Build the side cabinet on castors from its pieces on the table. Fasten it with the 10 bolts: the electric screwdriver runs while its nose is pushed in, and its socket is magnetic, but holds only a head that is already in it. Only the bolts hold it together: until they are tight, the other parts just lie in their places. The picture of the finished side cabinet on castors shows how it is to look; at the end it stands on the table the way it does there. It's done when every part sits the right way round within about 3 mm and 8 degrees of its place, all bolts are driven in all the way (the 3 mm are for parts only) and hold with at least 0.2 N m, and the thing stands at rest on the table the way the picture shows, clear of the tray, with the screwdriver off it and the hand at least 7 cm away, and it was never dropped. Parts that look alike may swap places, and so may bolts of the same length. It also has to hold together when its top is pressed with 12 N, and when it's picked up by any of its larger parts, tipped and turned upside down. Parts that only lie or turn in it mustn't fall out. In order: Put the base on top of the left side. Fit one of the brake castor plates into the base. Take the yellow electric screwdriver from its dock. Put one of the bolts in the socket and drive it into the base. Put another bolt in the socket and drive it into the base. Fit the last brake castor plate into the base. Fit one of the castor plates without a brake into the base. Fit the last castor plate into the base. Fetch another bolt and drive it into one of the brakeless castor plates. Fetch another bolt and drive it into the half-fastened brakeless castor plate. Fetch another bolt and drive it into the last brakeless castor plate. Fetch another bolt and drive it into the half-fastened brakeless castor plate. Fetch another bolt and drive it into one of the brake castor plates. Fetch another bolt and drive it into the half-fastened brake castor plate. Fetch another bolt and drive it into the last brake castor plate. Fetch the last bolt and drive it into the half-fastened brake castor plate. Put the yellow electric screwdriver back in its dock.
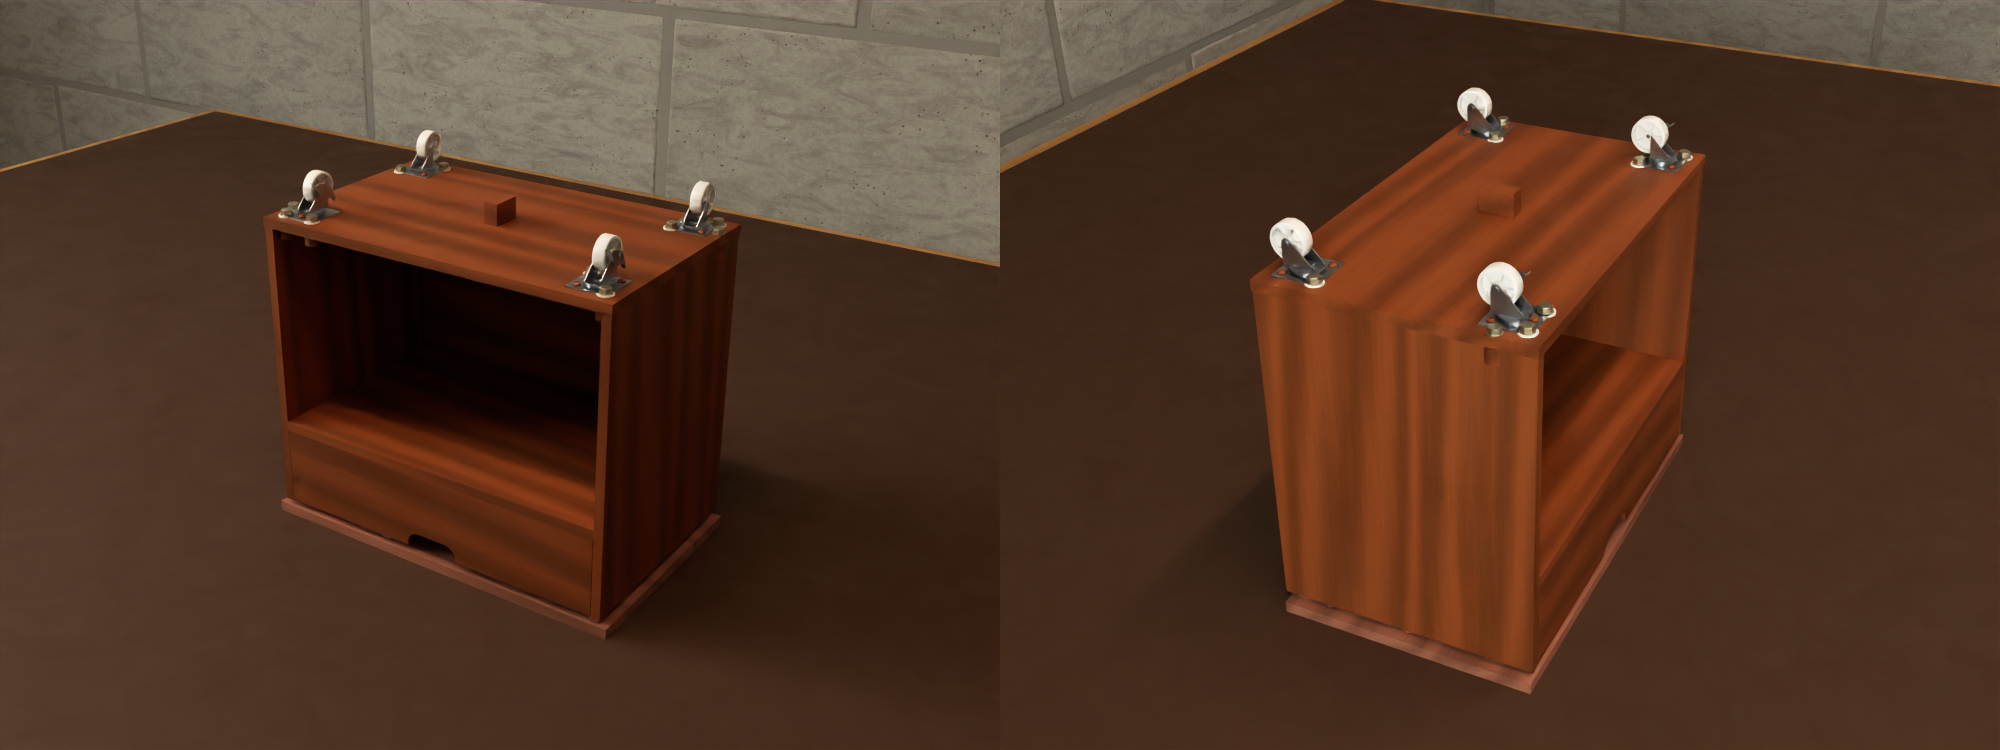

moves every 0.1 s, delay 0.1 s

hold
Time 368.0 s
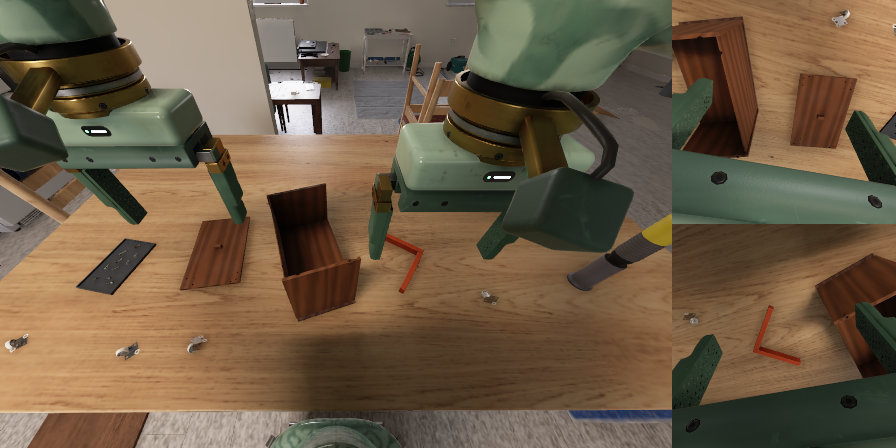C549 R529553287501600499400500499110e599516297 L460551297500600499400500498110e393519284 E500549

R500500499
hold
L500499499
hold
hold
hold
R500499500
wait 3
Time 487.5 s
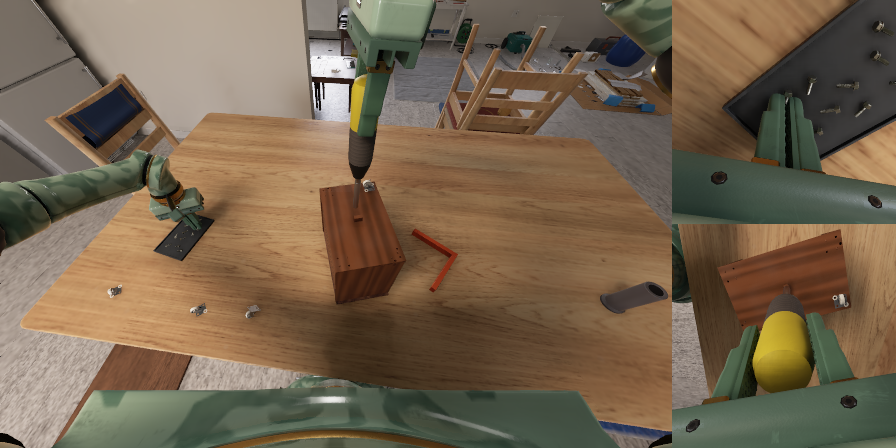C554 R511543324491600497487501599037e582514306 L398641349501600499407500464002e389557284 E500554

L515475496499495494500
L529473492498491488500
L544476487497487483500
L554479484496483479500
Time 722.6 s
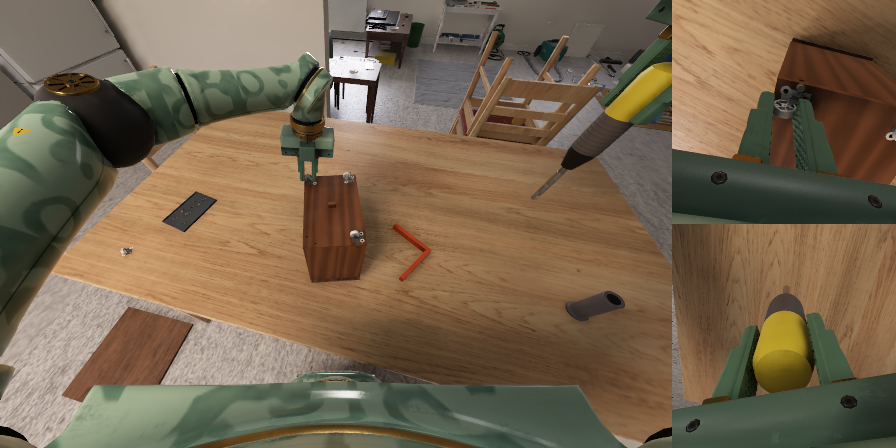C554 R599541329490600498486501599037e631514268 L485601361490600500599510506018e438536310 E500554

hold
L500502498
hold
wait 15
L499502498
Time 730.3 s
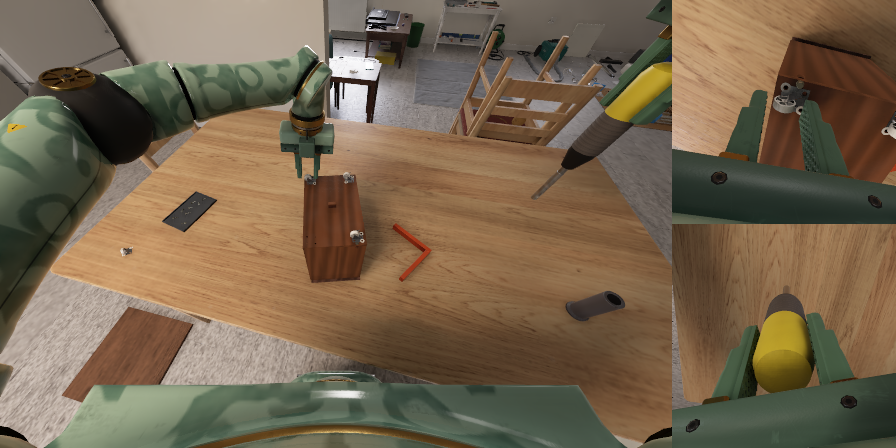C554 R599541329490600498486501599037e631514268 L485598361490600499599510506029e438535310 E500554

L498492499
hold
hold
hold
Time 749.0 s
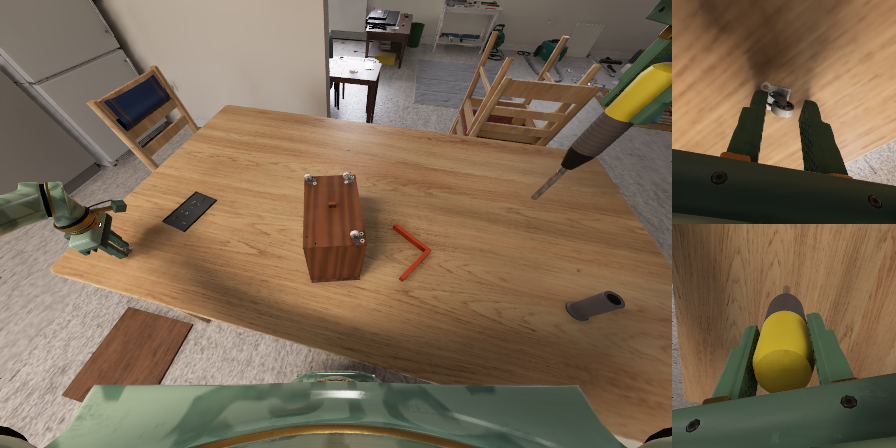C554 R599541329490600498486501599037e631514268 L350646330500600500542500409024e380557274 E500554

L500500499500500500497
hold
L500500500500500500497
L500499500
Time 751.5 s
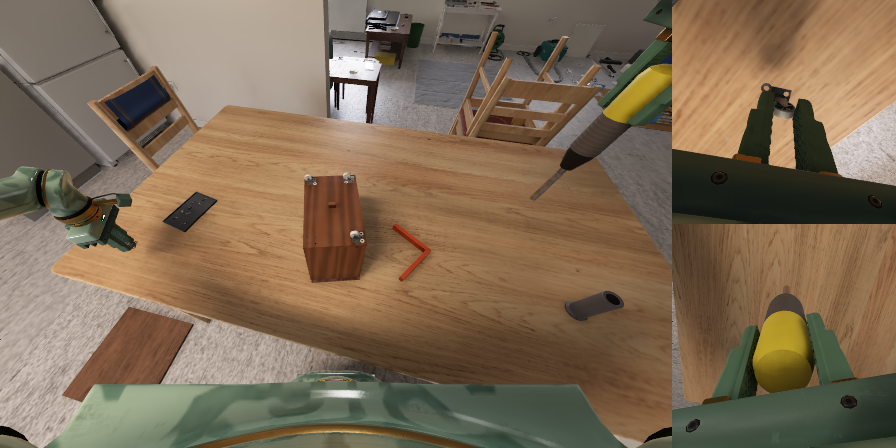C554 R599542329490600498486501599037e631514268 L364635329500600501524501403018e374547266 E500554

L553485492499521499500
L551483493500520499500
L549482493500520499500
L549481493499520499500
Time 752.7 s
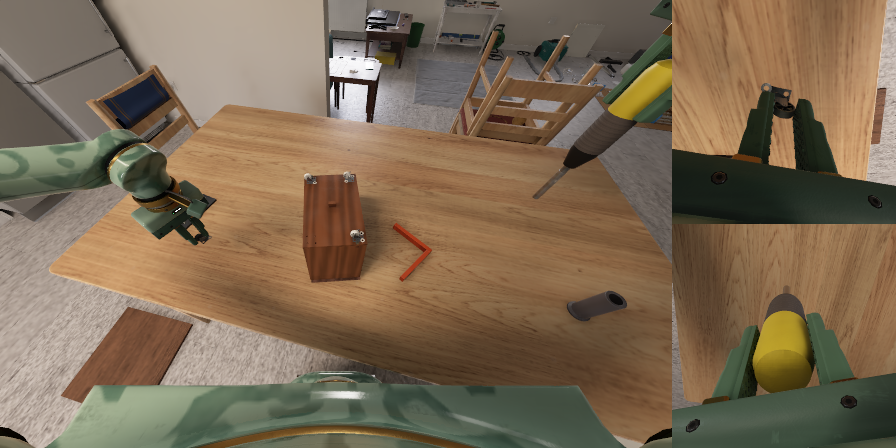C554 R599540329490600498486501599037e631514268 L427612321501600500440500420018e376535272 E500554

L550484493500521499500
L550484493500521499500
L550483493500520500500
L549484493500520500500
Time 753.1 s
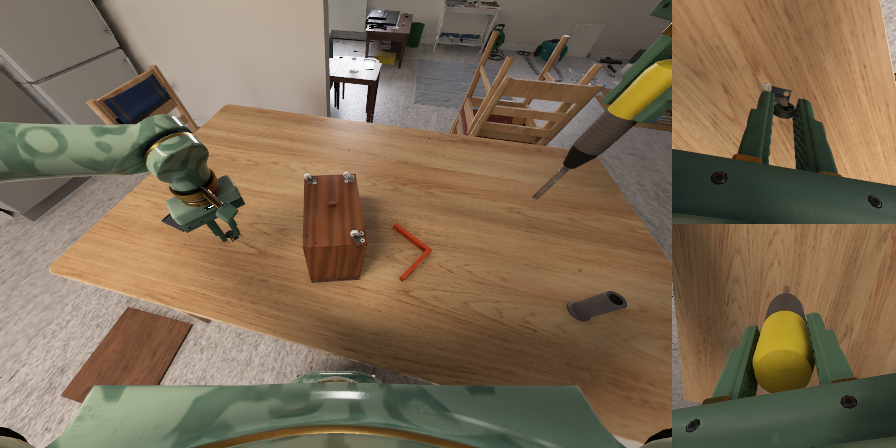C554 R599540329490600498486501599037e631514268 L448605319501600500419500441018e385531283 E500554

L550483493500520499500
L552482492500520499500
L553481492500520499500
L552482493500520499500
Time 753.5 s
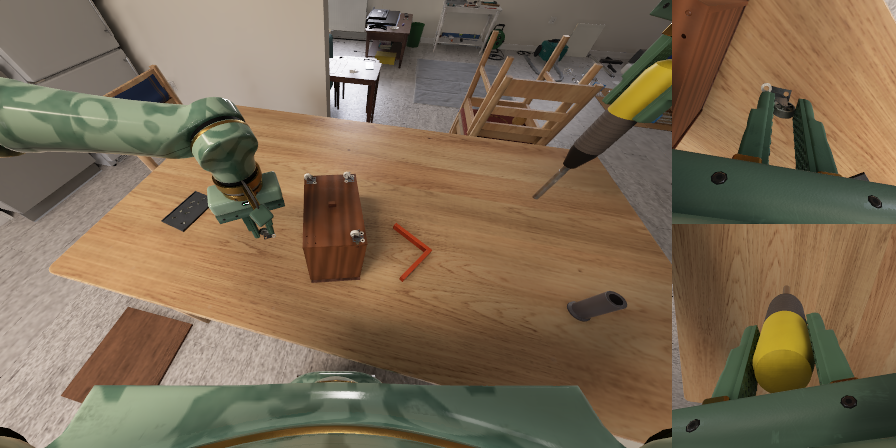C554 R599540329490600498486501599037e631514268 L469598316500600500406500467018e399527295 E500554

L547487493500518499500
L541494493500515499500
L527503496500510499500
L512510499
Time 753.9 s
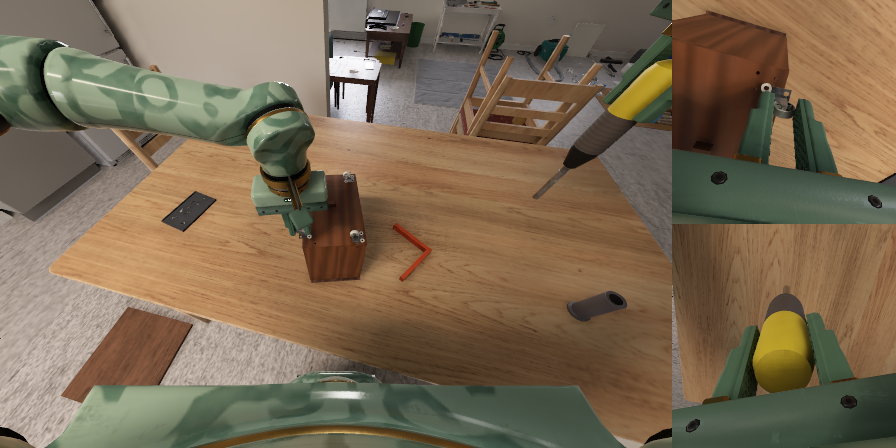C554 R599540329490600498486501599037e631514268 L487594313501600499400501491018e416523303 E500554

L502510500
L499505499500500500500
L499500499
hold
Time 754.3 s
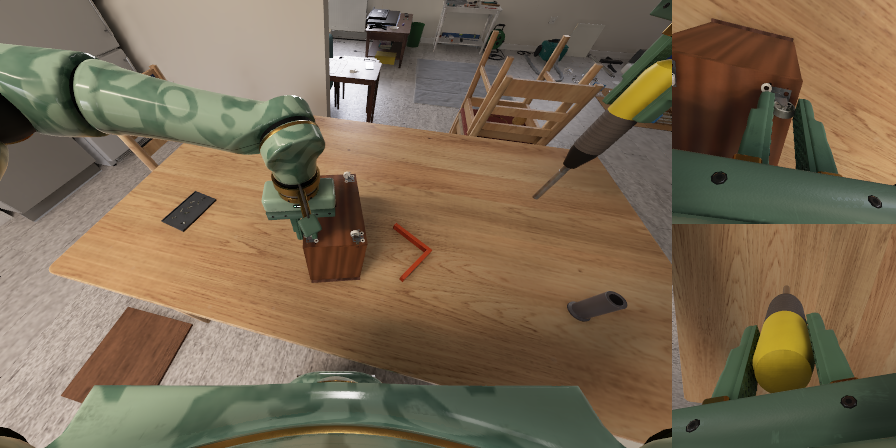C554 R599540329490600498486501599037e631514268 L489597313501600499400501493018e419525305 E500554

hold
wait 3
L499501500
L499502500501501500500
L499502500
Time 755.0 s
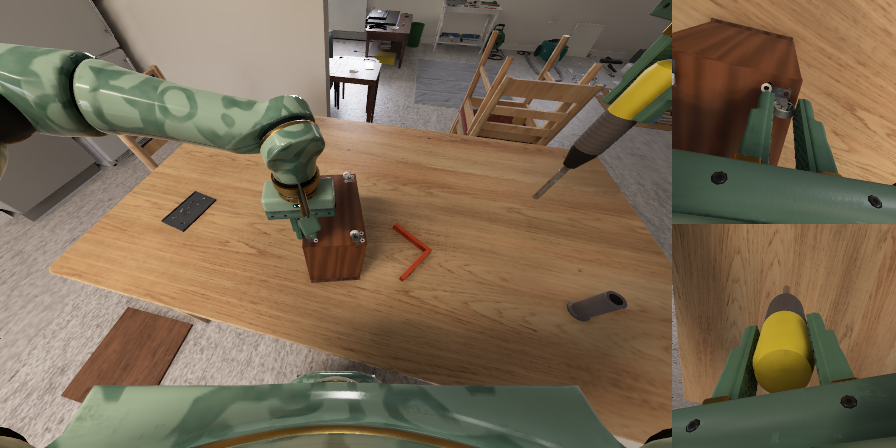C554 R599540329490600498486501599037e631514268 L489598314501600499400501493018e419525305 E500554

L499501499
L499501499
L499501499
L499502499
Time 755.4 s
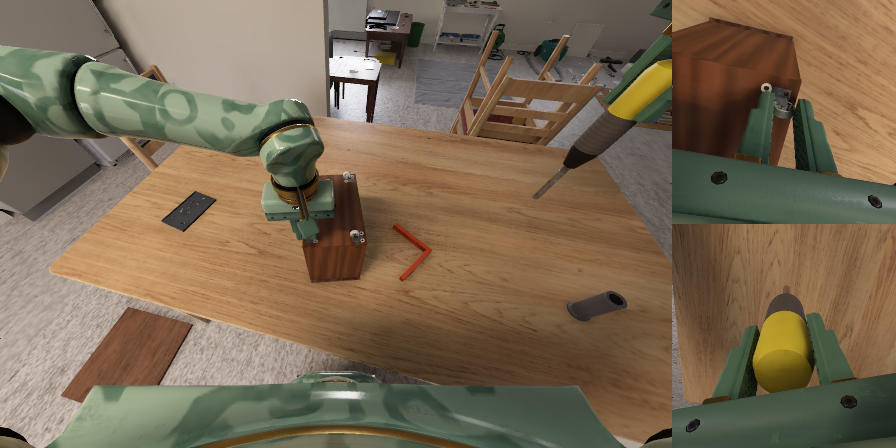C554 R599540329490600498486501599037e631514268 L489598314501600500400501493018e419525305 E500554

hold
L499502500
L499502500
L500502500
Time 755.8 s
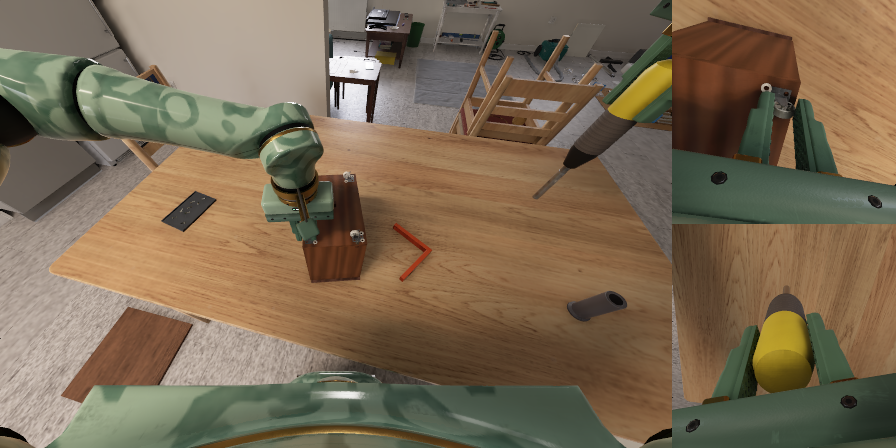C554 R599540329490600498486501599037e631514268 L488599314501600500400501493018e418526305 E500554

L500499499
hold
hold
hold
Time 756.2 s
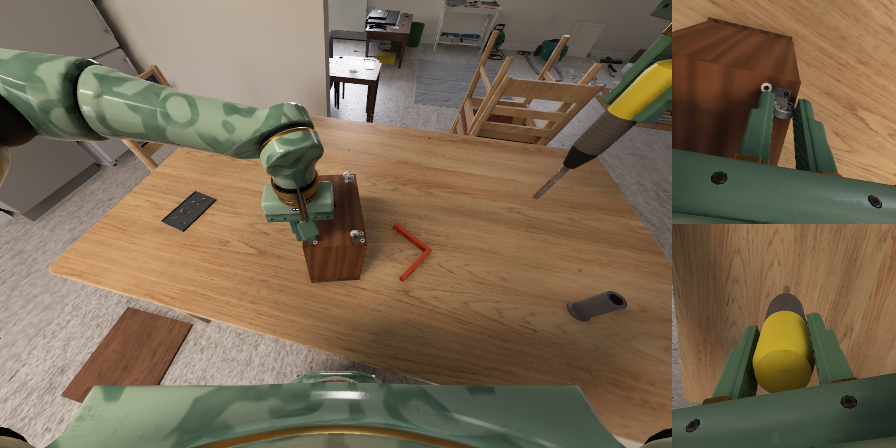C554 R599540329490600498486501599037e631514268 L488599314501600500400501493018e419526305 E500554

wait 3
L499499500500500500514
L499499500500500500511
hold
L500500499
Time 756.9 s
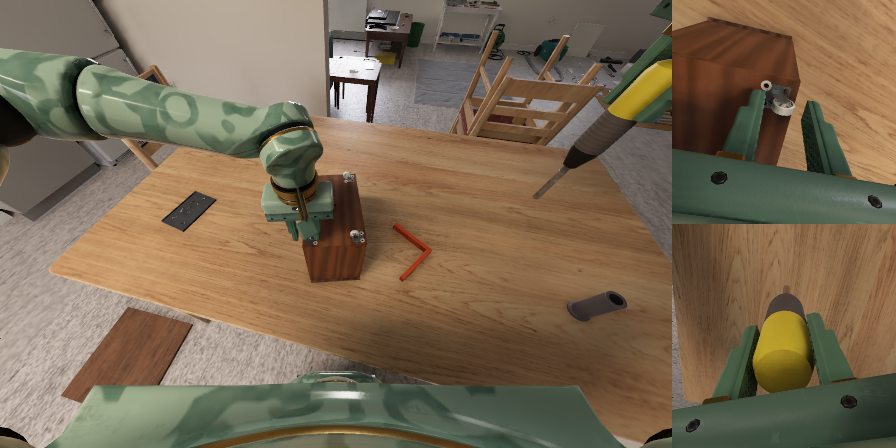C554 R599540329490600498486501599037e631514268 L488599314501600500400501493030e418526305 E500554

L500499499
L500494499
L500489499
L499487499
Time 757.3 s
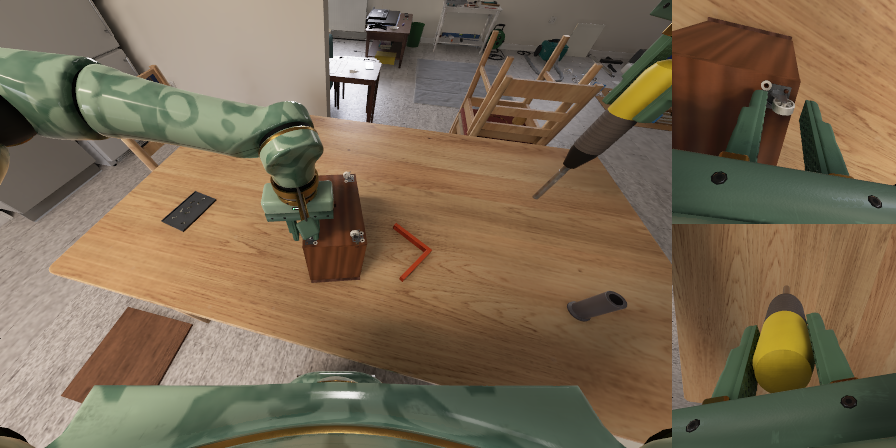C554 R599540329490600498486501599037e631514268 L488598314501600500400501493029e418525305 E500554

L499487499
L499491499
hold
hold
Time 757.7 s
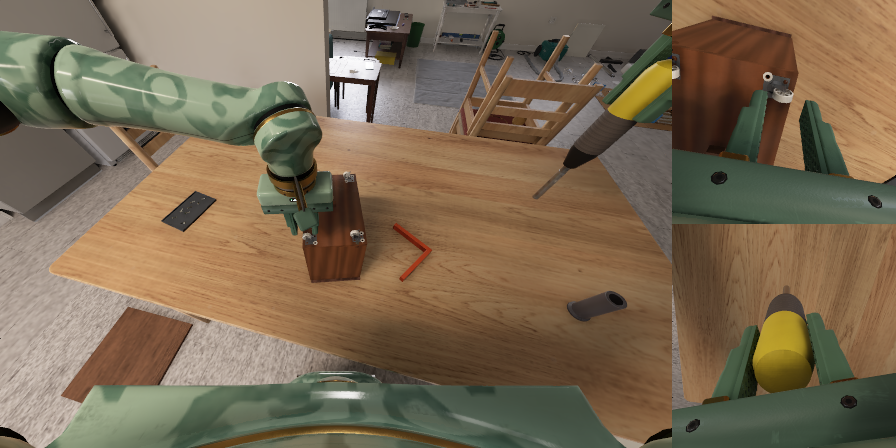C554 R599540329490600498486501599037e631514268 L488594314501600500400501493029e418523304 E500554

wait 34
B501502499
B504509495
B510520487
B516531480
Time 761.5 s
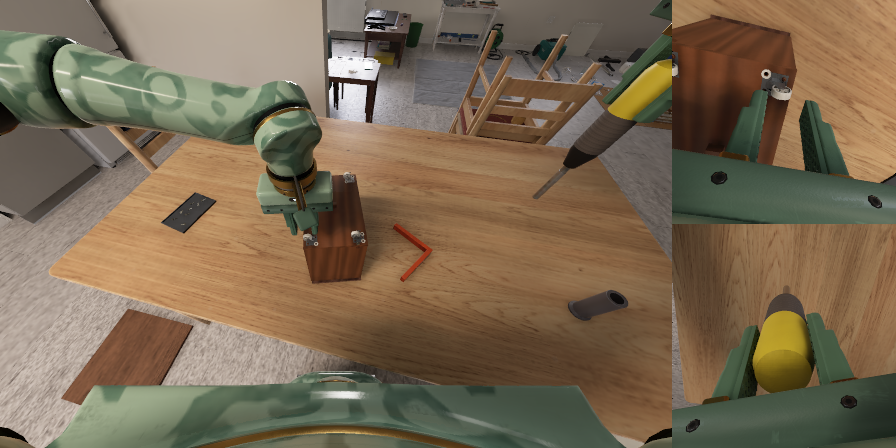C554 R599541329490599498486501599037e631514268 L488594314500600500400500493029e418523304 E500554

B520539475
B522543474
B521541474
B517534478
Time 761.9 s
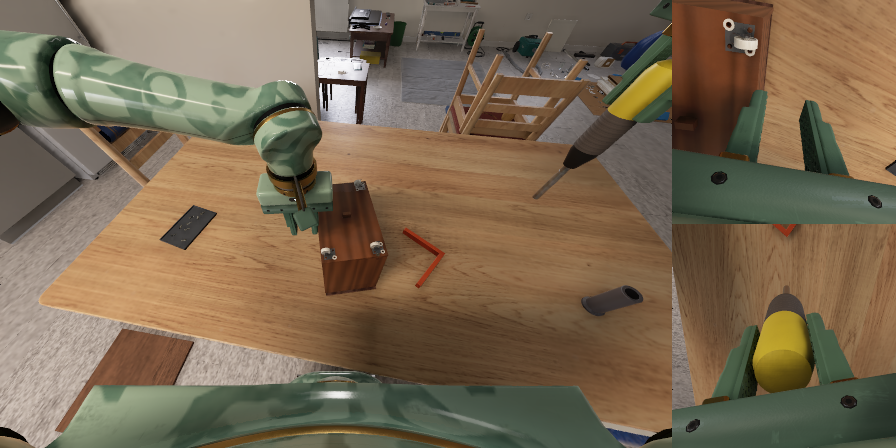C554 R599540329491600498486501599037e631514267 L488594314501600500400501493029e418523304 E500554

B512524485
hold
hold
hold
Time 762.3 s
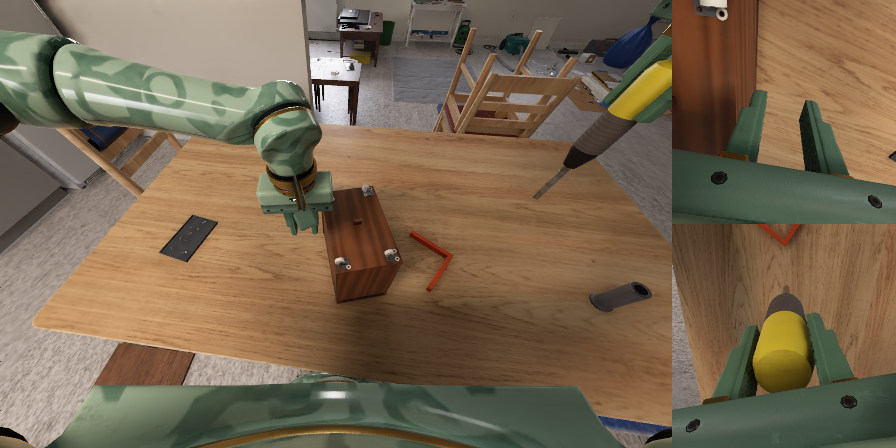C554 R599540329491600498486501599037e631514267 L488594314501600500400501493029e419523304 E500554

hold
hold
hold
hold
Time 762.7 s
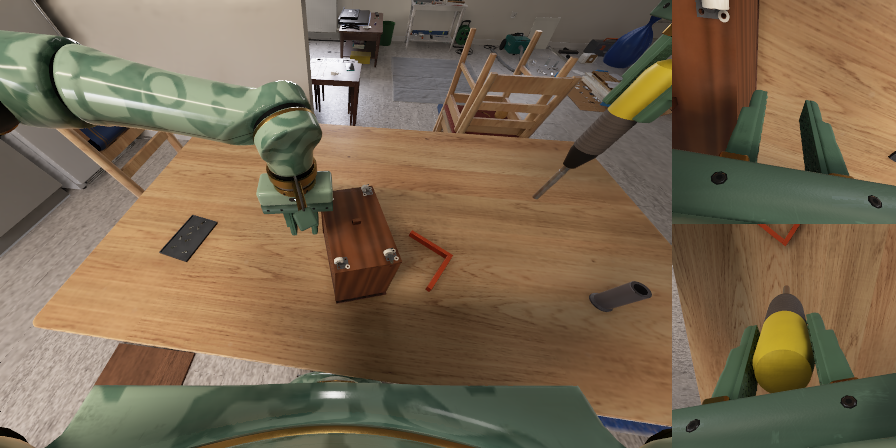C554 R599540329490600498486501599037e631514267 L488594314501600500400501493029e418523304 E500554

hold
hold
hold
hold
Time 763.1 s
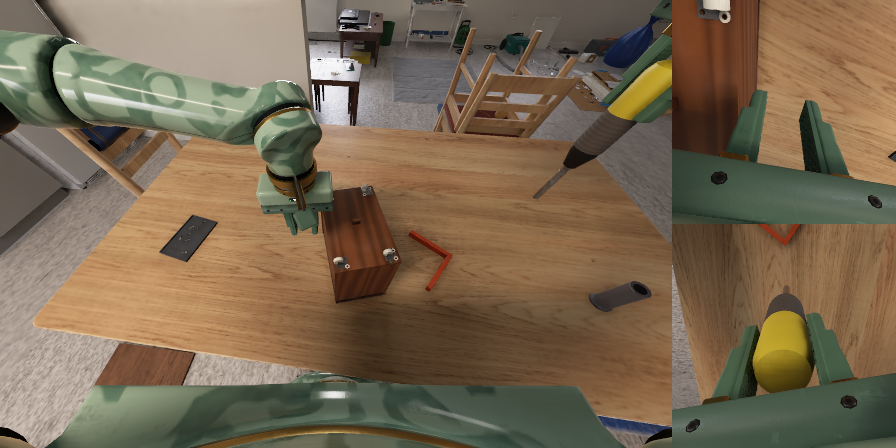C554 R599540329490600498486501599037e631514268 L488594314501600500400501493029e418523304 E500554

hold
R500500499 L500501499
R500505500 L500506500
R499510500 L500511500
R499510499e500511501 L500511499
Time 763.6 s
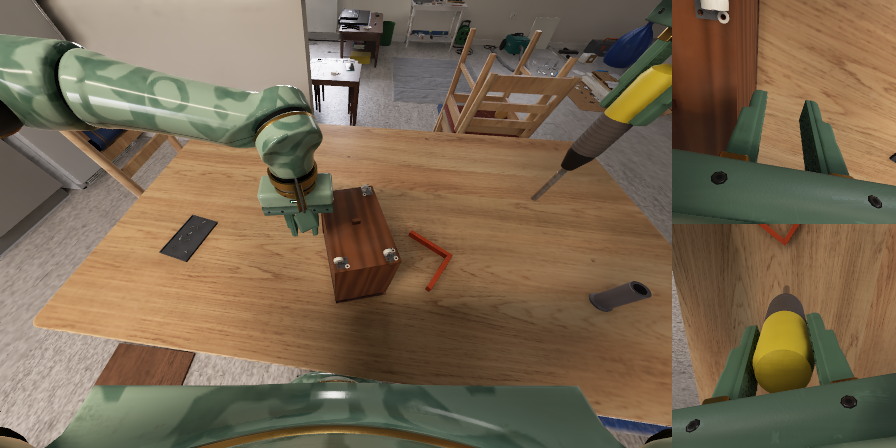C554 R599542329491600498486501599037e631514268 L488595314501600500400501493029e418523304 E500554

Le501500502
Re499503499 L499501499
hold
hold
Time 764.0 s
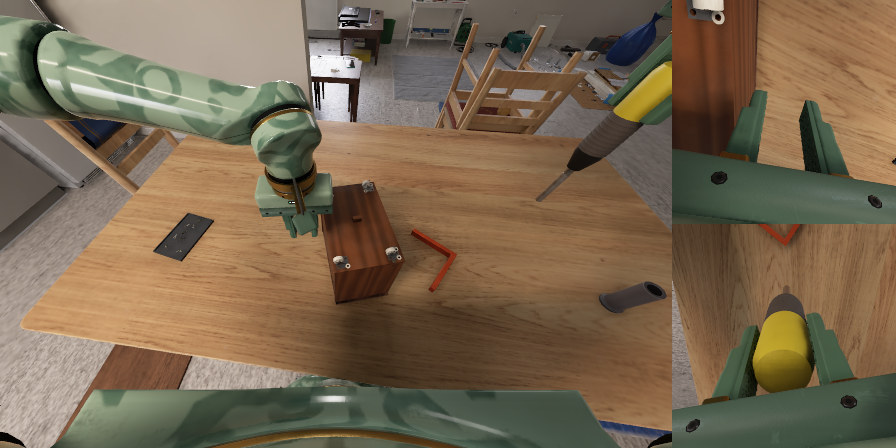C554 R599540327490600498486501599037e631514265 L488593312501600500400501493029e418520302 E500554

hold
hold
hold
hold
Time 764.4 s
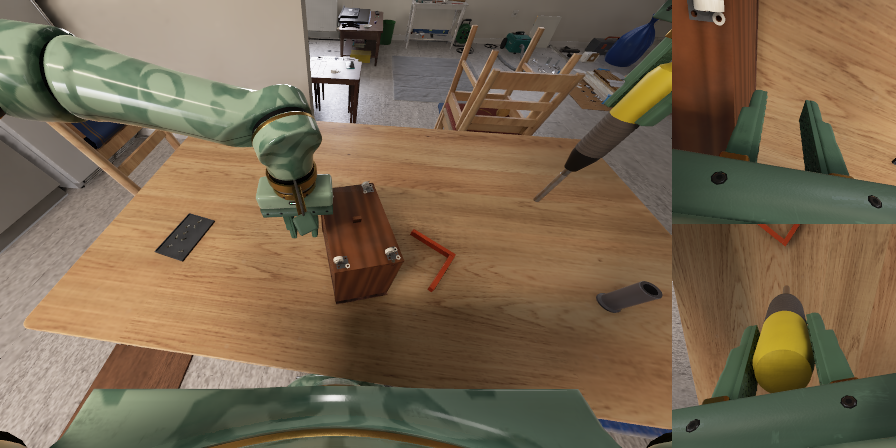C554 R599541327490600498486501599037e631513266 L488594312501600500400501493029e419520303 E500554

R500497498
hold
hold
hold
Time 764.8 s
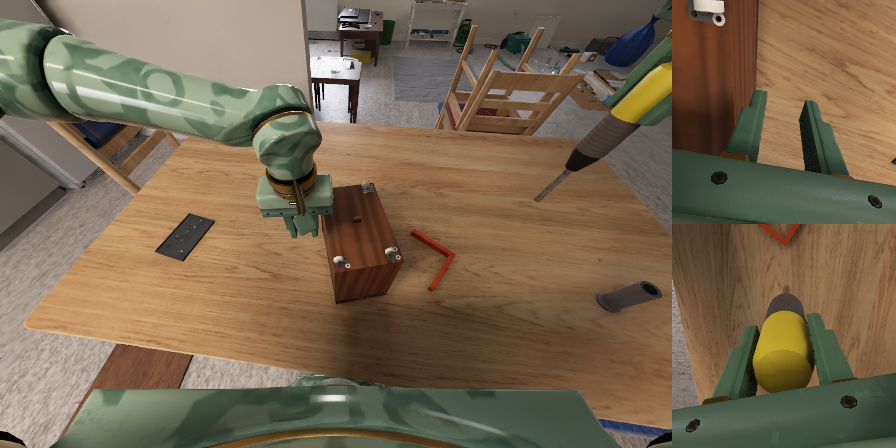C554 R599541327490600498486501599037e631513266 L488594312501600500400501493029e419520303 E500554

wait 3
L498500500500498500500
L497500500500495500500
L493502501500490500503
L489504502500484500500
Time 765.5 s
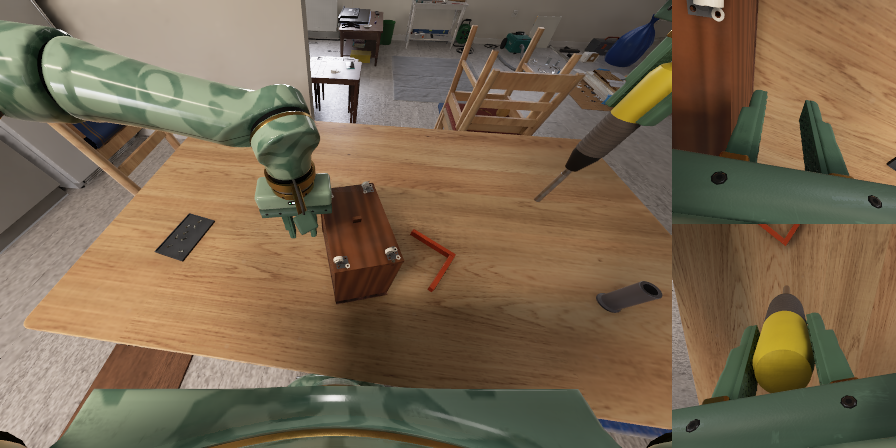C554 R599541327490600498486501599037e631513266 L487594312501600500401501488029e418520303 E500554

L485505504500478500497
L483507505500473500500
L482508505500471500497
L481509504500470500500
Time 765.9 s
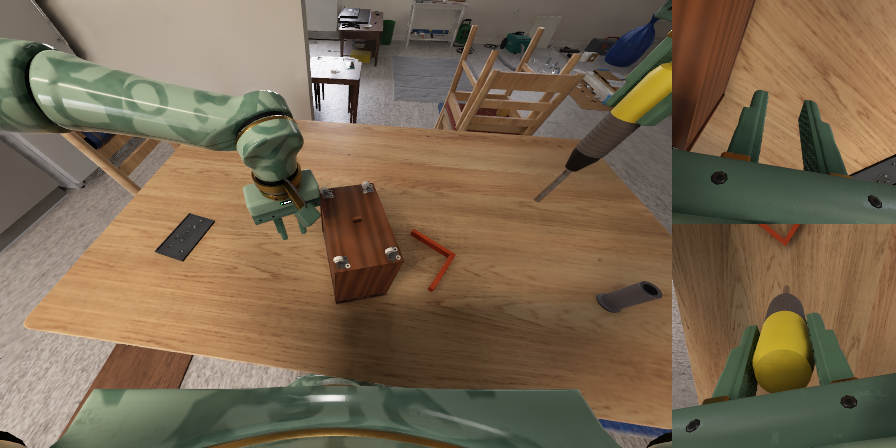C554 R599541327490600498486501599037e631513266 L482597314501600500410501456024e413522302 E500554

L481508504500470500500
L480508505500470500500
L480506506500471500500
L480505506500471500500
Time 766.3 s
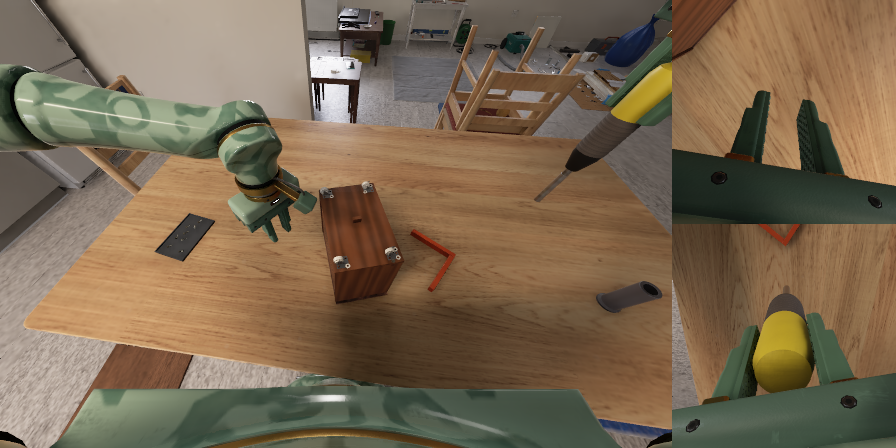C554 R599541327490600498486501599037e631513266 L474600317501600500437501423024e406526299 E500554

L480506505500471500496
L481508505500471500500
L481508506500471500500
L481507506500471500500
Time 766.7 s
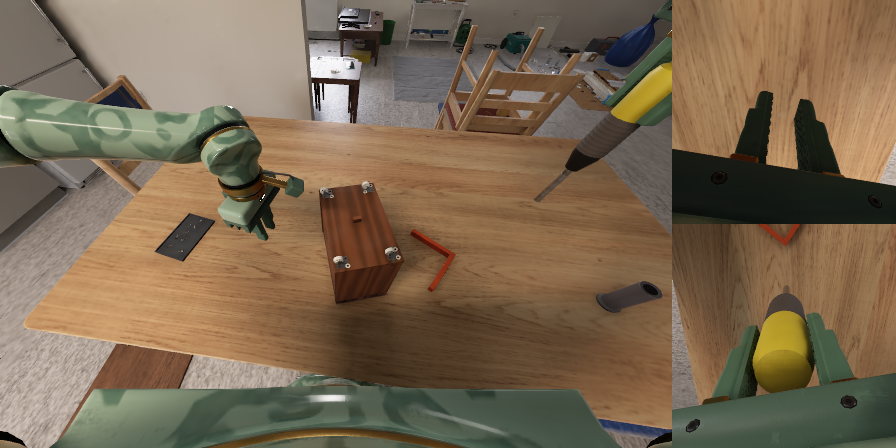C554 R599541327490600498486501599037e631513266 L465604320501600500479500402020e398531295 E500554

L481507506500471501497
L482507505500470501500
L482508504500470500500
L481508503501471500500
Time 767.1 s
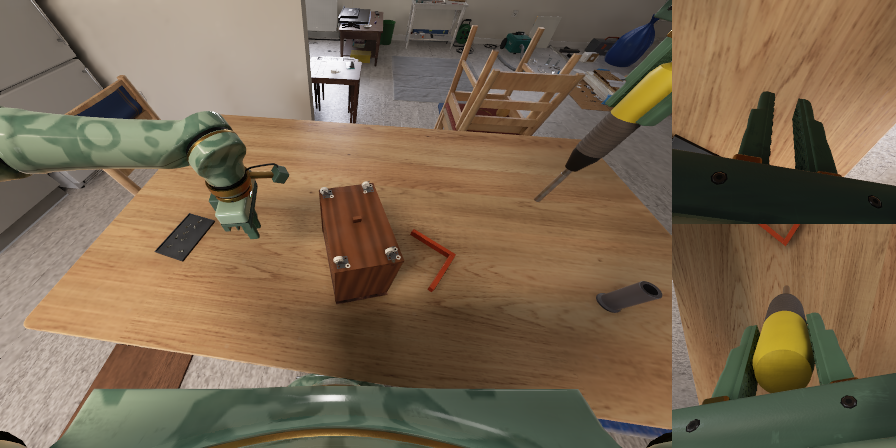C554 R599541327490600498486501599037e631513266 L458606322500600500517500401017e395534292 E500554

L480508503501471500500
L482507504500471500500
L482506504500471500496
L482506505500471500500
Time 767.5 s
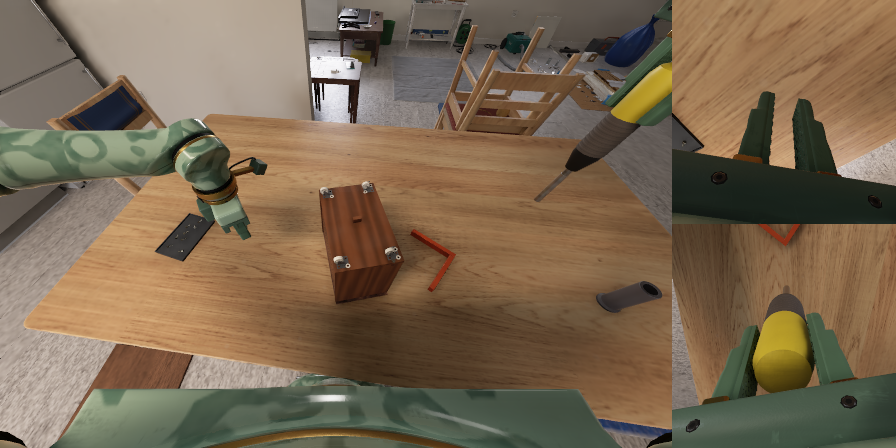C554 R599541327490600498486501599037e631513266 L450610324500600501560500420015e389538287 E500554

L481507505500471500497
L482507504500471500500
L482507504500470500500
L482507506500471500500
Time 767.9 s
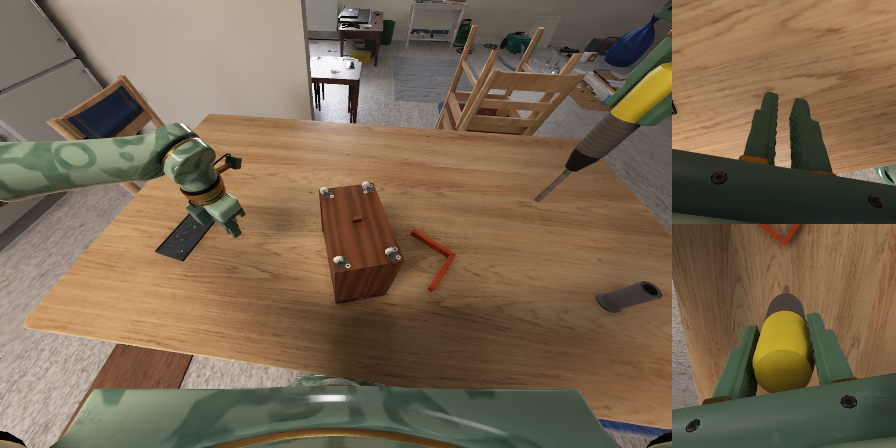C554 R599541327490600498486501599037e631513266 L443613326500600501585500448012e386541284 E500554

L481508506500471501500
L481508505500471501503
L482508505500471500497
L482507506501471500497
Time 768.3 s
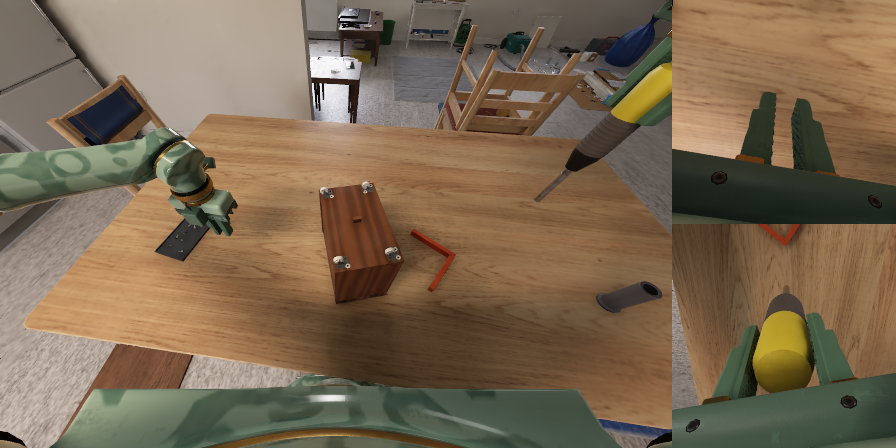C554 R599541327490600498486501599037e631513266 L435616329500600500599500488015e383544281 E500554

L482507505500471500497
L480507504500470500497
L480508504500470500500
L481508505501471500500
